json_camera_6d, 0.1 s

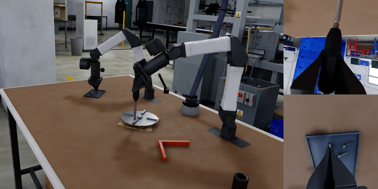R -293 -31 1690, -7 94 33, 100 8 -3, 1. L -31 -23 1156, -83 51 21, -6 30 -95, 29. Camera 531, 6 -95 -31
{"right": {"position": [-0.293, -0.031, 1.690], "rotation": [0.056, -0.322, 0.945, 0.996, 0.080, -0.032], "gripper": 0.001}, "left": {"position": [-0.031, -0.023, 1.156], "rotation": [0.554, 0.802, 0.222, -0.057, 0.303, -0.951], "gripper": 0.029}}

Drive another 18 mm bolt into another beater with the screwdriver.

{"right": {"position": [-0.293, -0.031, 1.690], "rotation": [0.056, -0.323, 0.945, 0.996, 0.079, -0.032], "gripper": 0.000}, "left": {"position": [-0.031, -0.022, 1.156], "rotation": [0.554, 0.802, 0.223, -0.057, 0.303, -0.951], "gripper": 0.018}}
